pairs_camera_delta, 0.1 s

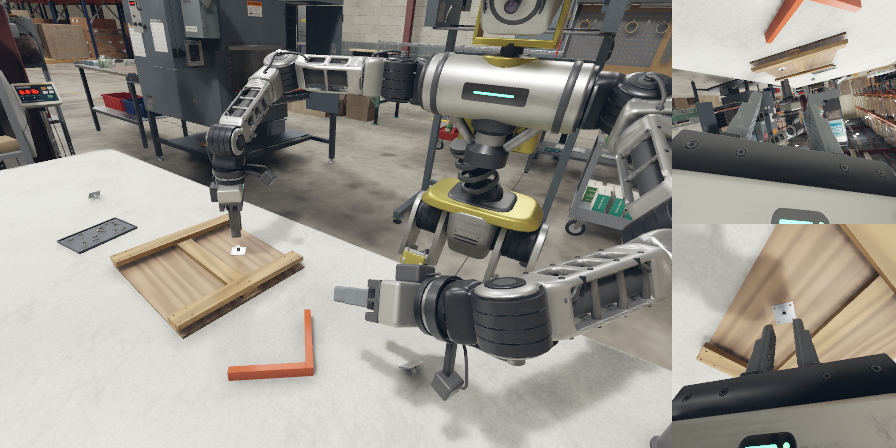R -232 11 814, -4 87 48, 17 48 -86, 23. L 33 99 485, -61 7 79, -79 -17 -59, 53. Base. Camera 481, 4 -87 -48

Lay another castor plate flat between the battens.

R: position x=+0 y=-1 z=-1 rotation rx=+0.1 ry=+0.0 rz=-0.1 | L: position x=+14 y=+20 z=-3 rotation rx=-4.8 ry=+3.5 rz=-7.6 | base forward=+0 left=+0 turn_left=+0.0
